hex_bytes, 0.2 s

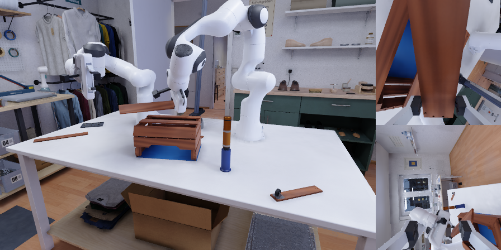R -406 91 967, 65 20 -74, -13 98 15, 62. L -64 205 1033, -17 82 55, -28 -57 77, 49. Camera 468, 0 29 96, 100 1 0

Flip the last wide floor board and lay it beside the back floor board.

A187887907699BD8723AF7776E5858A3371898A842
